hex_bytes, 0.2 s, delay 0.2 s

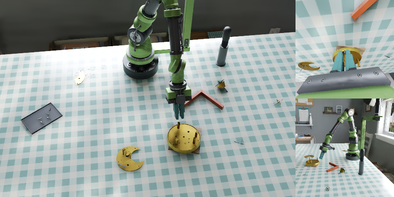R 123 1153 892, 8 93 -35, 98 0 20, 11. Camera 1974, 0 76 65, 100 0 0

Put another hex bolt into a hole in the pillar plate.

7B76FD7B87F4892832A8D
